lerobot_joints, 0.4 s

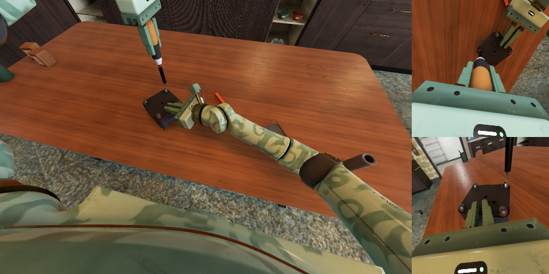R joints 62 5 -76 87 -132 24 -13, 484 230 94, 22 94 -26, 97 -22 1, 10. L joints 116 44 -87 84 144 -129 -3, 571 275 258, 0 0 -100, -100 0 0, 34. Torso joints 225. Base. Head 14 60. Camera 181 16 481, 48 12 -87, 24 -97 0
{"right_j1.pos": 62.0, "right_j2.pos": 4.6, "right_j3.pos": -75.8, "right_j4.pos": 86.9, "right_j5.pos": -132.0, "right_j6.pos": 24.4, "right_j7.pos": -12.7, "right_grip.pos": 9, "left_j1.pos": 116.1, "left_j2.pos": 43.9, "left_j3.pos": -87.0, "left_j4.pos": 83.8, "left_j5.pos": 144.4, "left_j6.pos": -128.8, "left_j7.pos": -2.9, "left_grip.pos": 31, "t1.pos": 224.8, "forward.pos": 0.0, "left.pos": 0.0, "turn_left.pos": 0.0, "pan.pos": 14.0, "tilt.pos": 60.3}

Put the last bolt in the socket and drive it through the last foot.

{"right_j1.pos": 62.0, "right_j2.pos": 4.5, "right_j3.pos": -75.8, "right_j4.pos": 86.8, "right_j5.pos": -132.1, "right_j6.pos": 24.5, "right_j7.pos": -12.7, "right_grip.pos": 9, "left_j1.pos": 116.2, "left_j2.pos": 43.9, "left_j3.pos": -87.0, "left_j4.pos": 83.8, "left_j5.pos": 144.5, "left_j6.pos": -128.9, "left_j7.pos": -2.8, "left_grip.pos": 0, "t1.pos": 224.8, "forward.pos": 0.0, "left.pos": 0.0, "turn_left.pos": 0.0, "pan.pos": 14.0, "tilt.pos": 60.3}
